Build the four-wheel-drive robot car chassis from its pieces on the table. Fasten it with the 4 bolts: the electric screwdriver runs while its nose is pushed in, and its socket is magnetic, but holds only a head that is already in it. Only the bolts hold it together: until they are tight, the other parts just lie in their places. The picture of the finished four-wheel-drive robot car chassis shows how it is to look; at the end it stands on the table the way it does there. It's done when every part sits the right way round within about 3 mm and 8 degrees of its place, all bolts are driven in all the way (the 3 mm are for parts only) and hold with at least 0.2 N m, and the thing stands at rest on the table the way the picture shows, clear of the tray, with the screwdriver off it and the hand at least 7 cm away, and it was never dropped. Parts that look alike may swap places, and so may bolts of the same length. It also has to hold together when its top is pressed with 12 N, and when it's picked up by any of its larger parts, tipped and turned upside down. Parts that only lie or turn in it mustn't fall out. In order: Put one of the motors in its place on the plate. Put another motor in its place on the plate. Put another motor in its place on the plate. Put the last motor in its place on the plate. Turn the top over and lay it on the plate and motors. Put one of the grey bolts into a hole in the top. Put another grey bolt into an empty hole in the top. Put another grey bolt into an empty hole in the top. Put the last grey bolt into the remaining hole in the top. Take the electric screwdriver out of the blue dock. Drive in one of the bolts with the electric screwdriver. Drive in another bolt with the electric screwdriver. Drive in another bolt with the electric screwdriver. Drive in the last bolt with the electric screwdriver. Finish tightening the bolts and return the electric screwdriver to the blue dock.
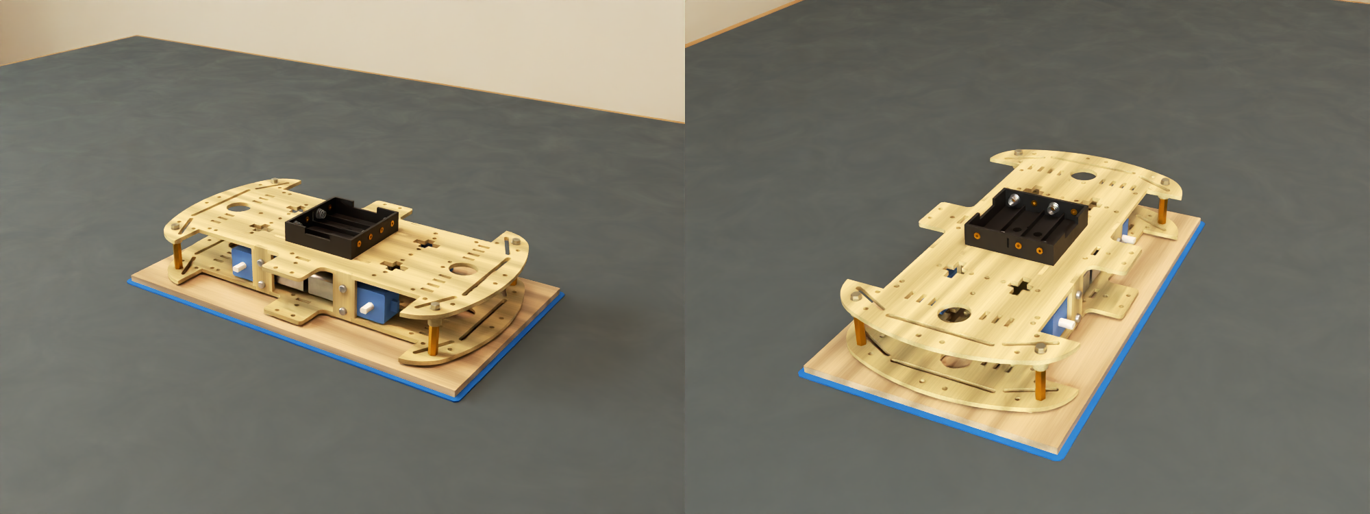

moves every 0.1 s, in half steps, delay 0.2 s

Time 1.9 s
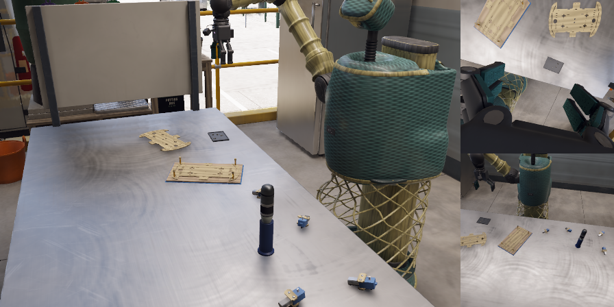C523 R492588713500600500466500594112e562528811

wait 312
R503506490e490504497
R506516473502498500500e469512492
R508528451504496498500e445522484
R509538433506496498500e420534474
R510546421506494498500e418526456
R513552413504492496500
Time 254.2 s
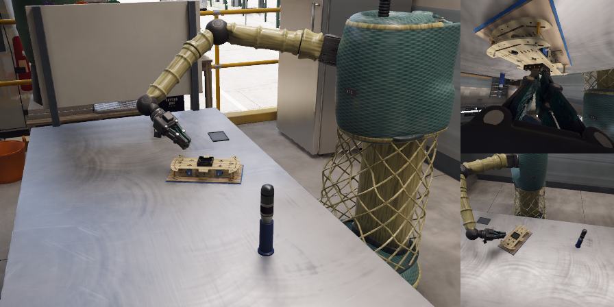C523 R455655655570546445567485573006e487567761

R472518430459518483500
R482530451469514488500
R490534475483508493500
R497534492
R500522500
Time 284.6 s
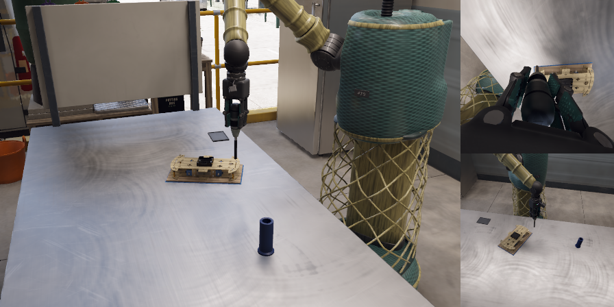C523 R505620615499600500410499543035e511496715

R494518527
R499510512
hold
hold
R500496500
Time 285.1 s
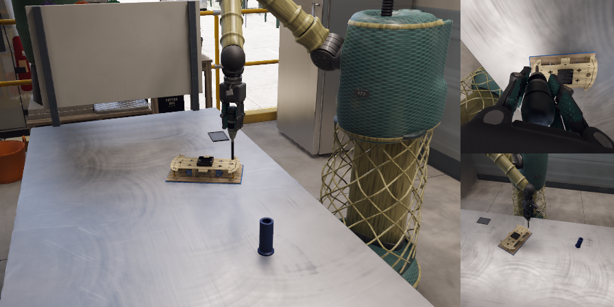C523 R503626626499600500410499543035e509498723

hold
hold
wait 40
R502498500
R500506500
R498514500
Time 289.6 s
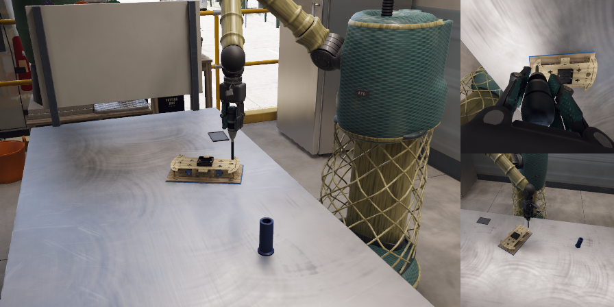C523 R503626626499600501410499543035e509497723

R498520498
R500522498500500498500
R502522498
R502520498
R502516498e493510491
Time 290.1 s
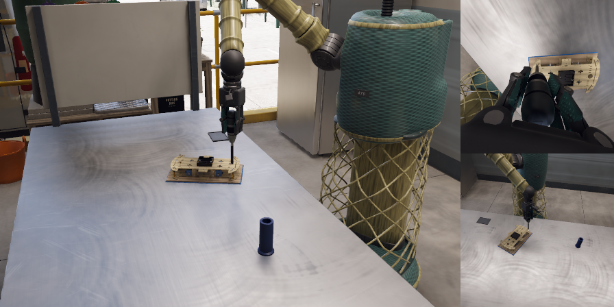C523 R503630625499600501410499543035e508499720

R500514498
R500510498
R500506500
R502504502
R504508504
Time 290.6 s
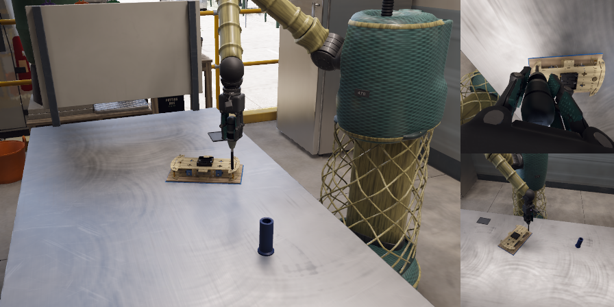C523 R503635625500600501410499543035e506501718

R504508504
R504506502
R504506502
R504508502
R502508502
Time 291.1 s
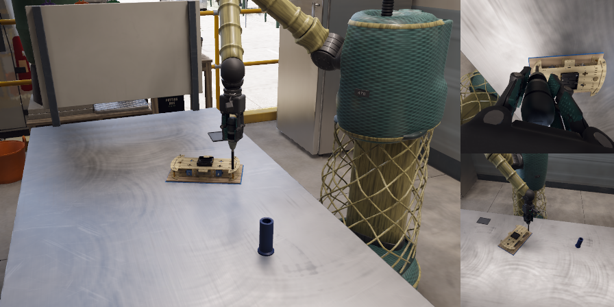C523 R503636626499600501410499543035e507501717

R500510500
R500512500
R498514498
R500514498
R500516500
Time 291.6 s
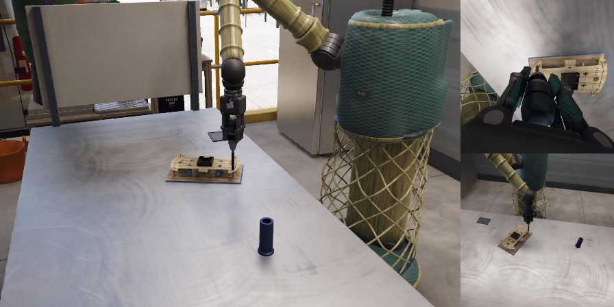C523 R503637626499600500410499543035e506501717

hold
hold
hold
hold
hold
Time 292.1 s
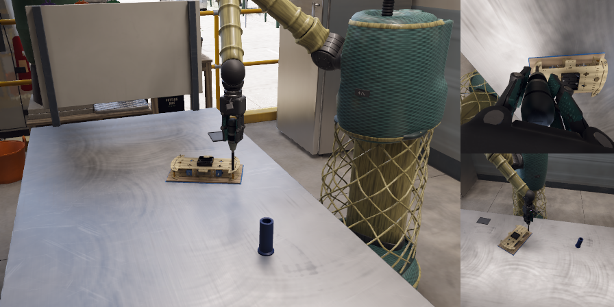C523 R503637625499600501410499543035e506502716

hold
hold
hold
hold
hold
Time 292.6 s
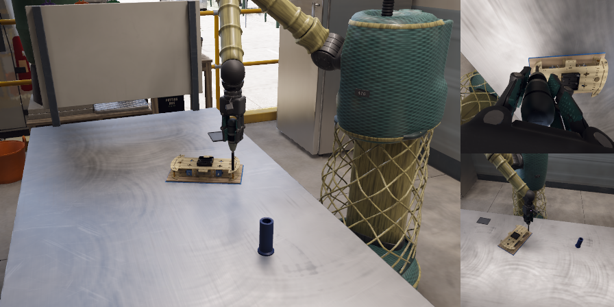C523 R503637625500600501410499543035e506502716

hold
hold
hold
hold
hold
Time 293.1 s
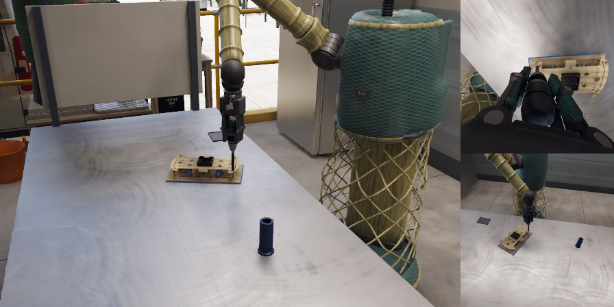C523 R503637626500600501410499543035e506502716

hold
hold
hold
hold
hold
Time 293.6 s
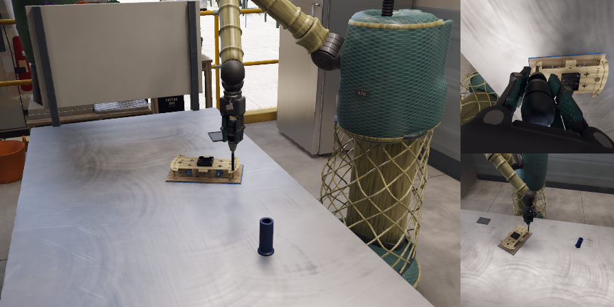C523 R503638626500600501410499543035e506502716

hold
hold
hold
hold
hold
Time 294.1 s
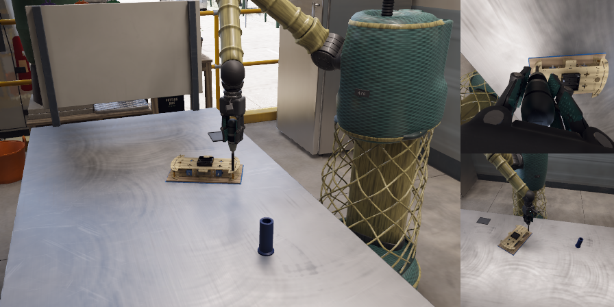C523 R503638626500600501410499543035e506502716

hold
hold
hold
hold
hold
hold
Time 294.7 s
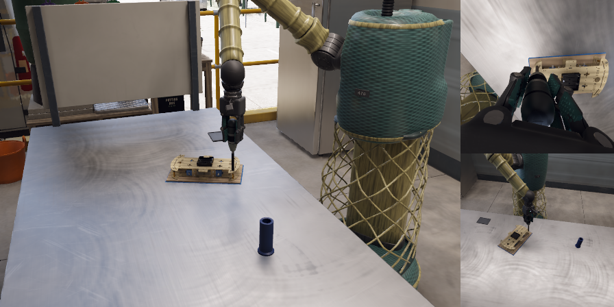C523 R503638626500600501410499543035e506502716

R500508500
R500504500
R500494500
R500478500e503494514
R502472500
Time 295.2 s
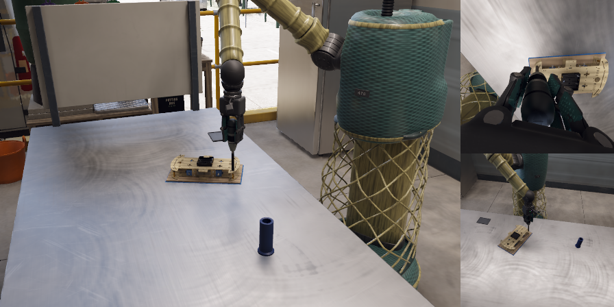C523 R503637626500600501410499543035e506502717

R502476500
hold
hold
R500500500
hold
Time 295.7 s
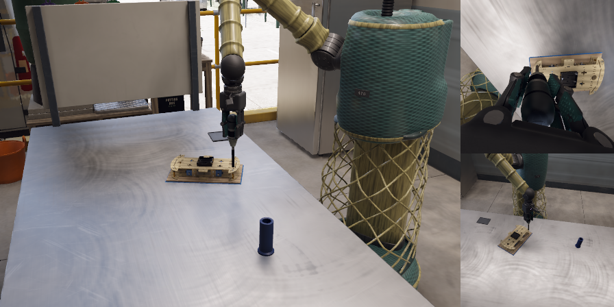C523 R503633626500600501410499543035e507500719

hold
hold
hold
hold
hold
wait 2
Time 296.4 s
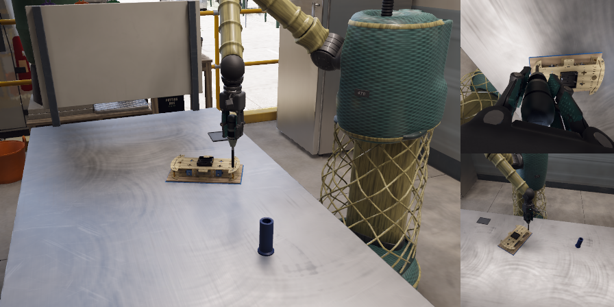C523 R503634626500600501410499543035e507500719

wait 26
R500496500
R494482504
R487468509
R464462523e496502546
R437466537
R422472551e486518571
R418476557
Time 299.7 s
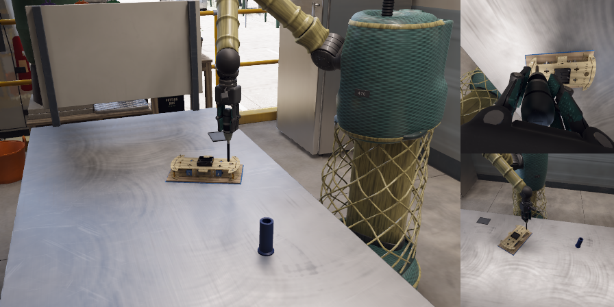C523 R497628629500600501410499543035e507500725

R417480559e487522567
R414484557
R412492555e488526553
R412496555
R416498553e487528543
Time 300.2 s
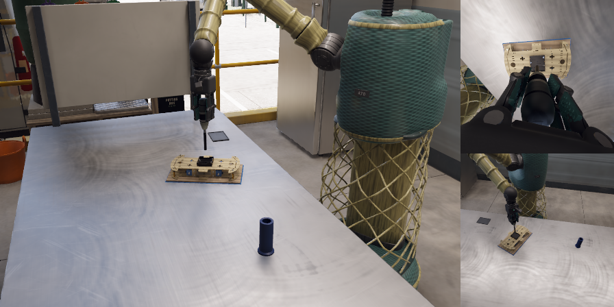C523 R474623645500600500410500543035e503506744

R424498548
R435502541e490524527
R448506532
R466510523
R481510514
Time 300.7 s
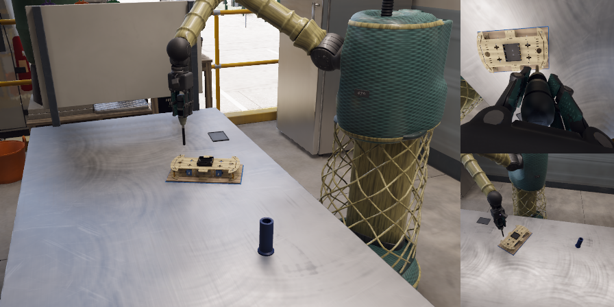C523 R454624658500600500410500543035e500513755

R493506507
R500502502500500502500
R502498500
hold
hold
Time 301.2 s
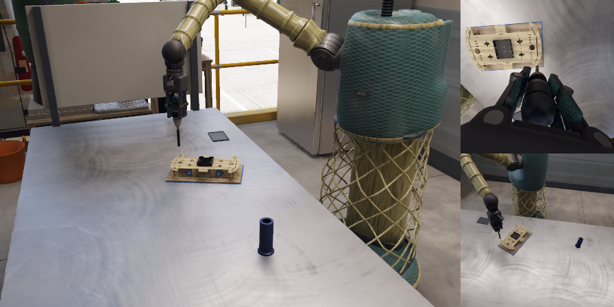C523 R450626661499600501410499543035e499515757

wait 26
R502500500
R504506500
R504514500e494510500
R504518502
R504520502
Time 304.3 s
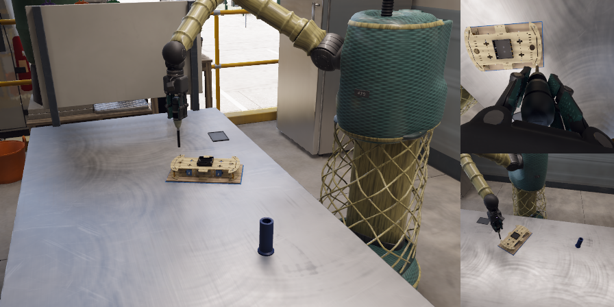C523 R450628661499600501410499543035e499516757

R502518500
R502516500
R502512500
R502510500
R500508500
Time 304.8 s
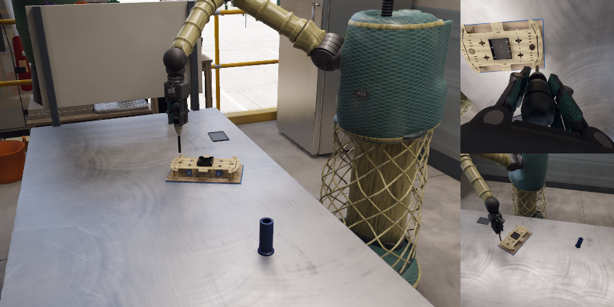C523 R450633661499600501410499543035e497518756

R500506500
R502504498
R502504496
R500506496
R498506496500500500500
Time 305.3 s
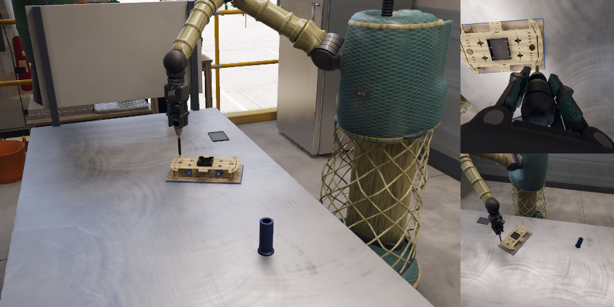C523 R450635661499600500410499543035e497518755

R498506498
R500508500
R500510502
R500510502
R500512500
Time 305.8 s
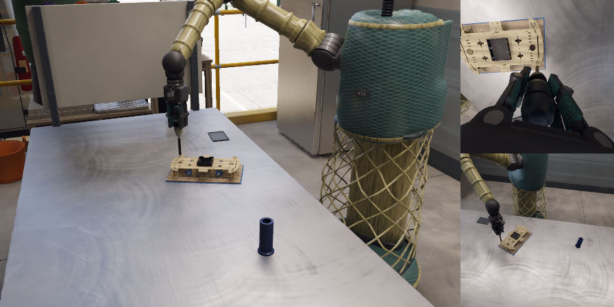C523 R450636660501600501410500543035e496519753

R500514500e496508502
R500516500
R500518502
hold
hold
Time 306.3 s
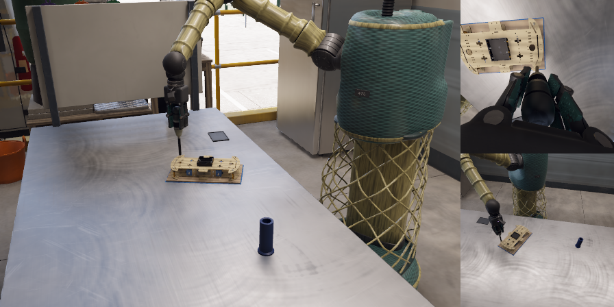C523 R450636660500600501410499543035e496520754

hold
hold
hold
hold
hold
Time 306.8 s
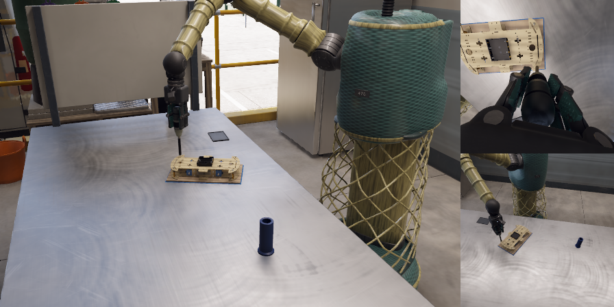C523 R450636660500600501410499543035e496520754

hold
hold
hold
hold
hold
hold
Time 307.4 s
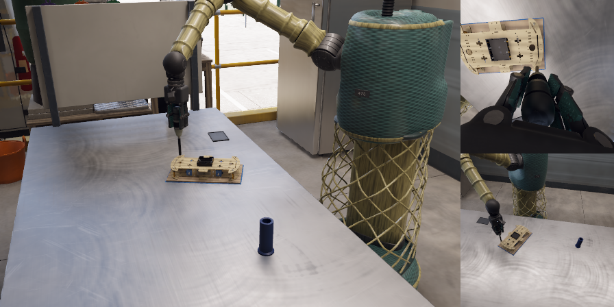C523 R450636660500600501410499543035e496520754

hold
hold
hold
hold
hold
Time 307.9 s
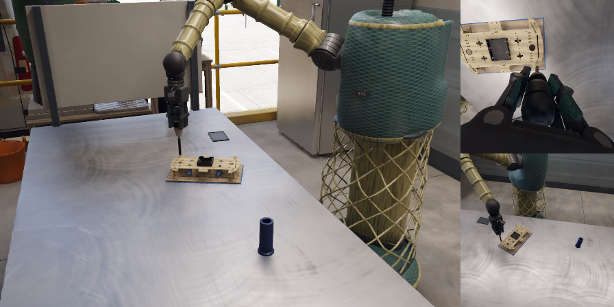C523 R450636660500600501410499543035e496520754

hold
hold
hold
hold
hold
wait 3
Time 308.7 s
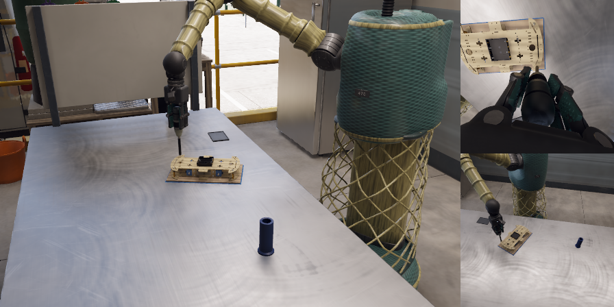C523 R450636660500600501410499543035e496520754

hold
hold
hold
hold
hold
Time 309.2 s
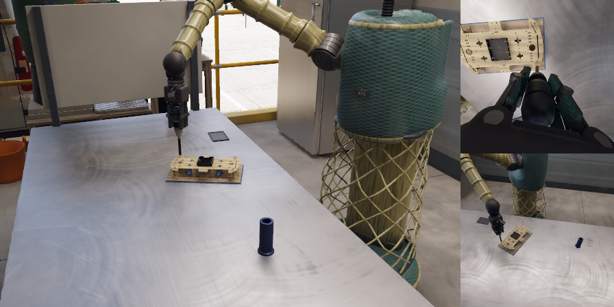C523 R450636660500600501410499543035e496520754

hold
hold
hold
hold
hold
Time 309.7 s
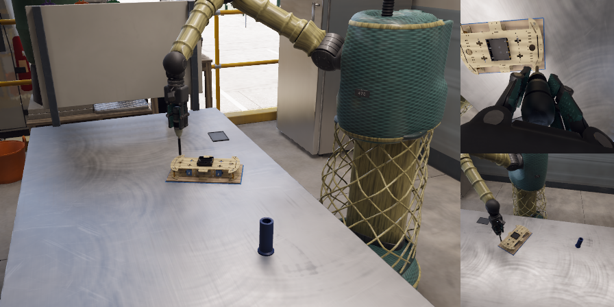C523 R450636660500600501410499543035e496520754

hold
hold
hold
hold
hold
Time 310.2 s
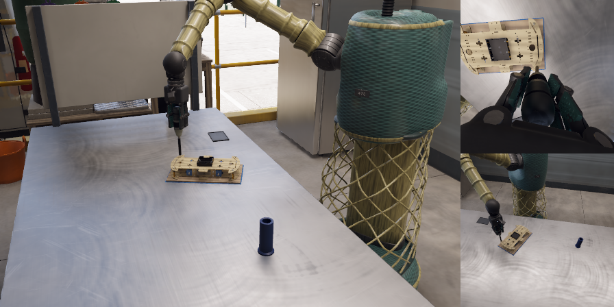C523 R450636660500600501410499543035e496520754

hold
hold
hold
hold
hold
hold
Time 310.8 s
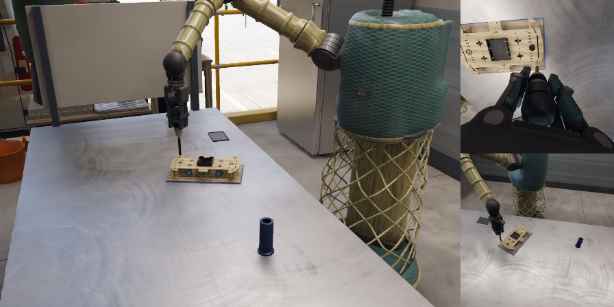C523 R450636660500600501410499543035e496520754

hold
hold
hold
hold
hold
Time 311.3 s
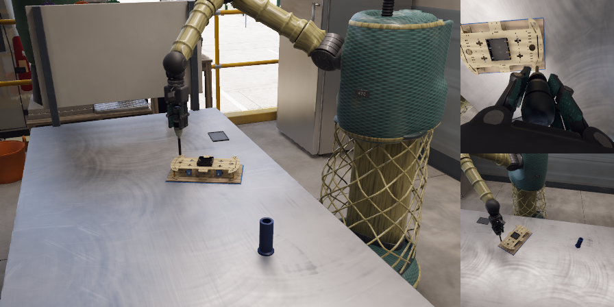C523 R450636660500600501410499543035e496520754

hold
hold
hold
hold
hold
hold
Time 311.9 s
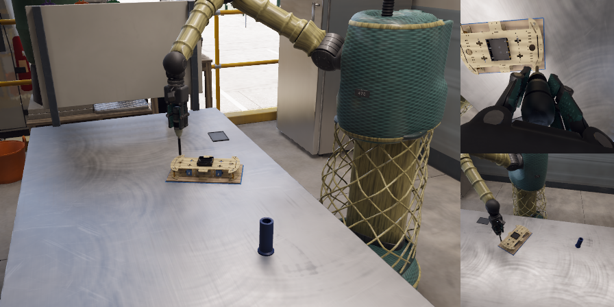C523 R450636660500600501410499543035e496520754

hold
hold
hold
hold
hold
hold
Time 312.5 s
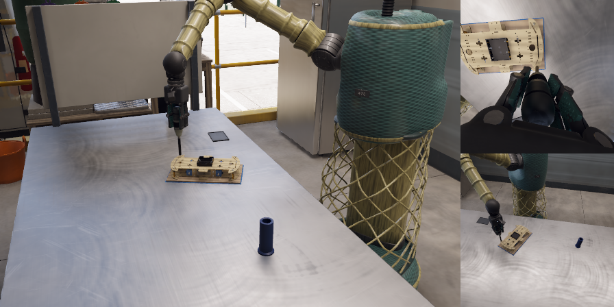C523 R450636660500600501410499543035e496520754

hold
hold
hold
hold
hold
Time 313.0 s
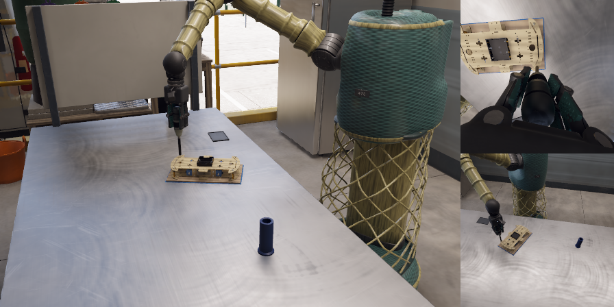C523 R450636660500600501410499543035e496520754

hold
hold
hold
hold
hold
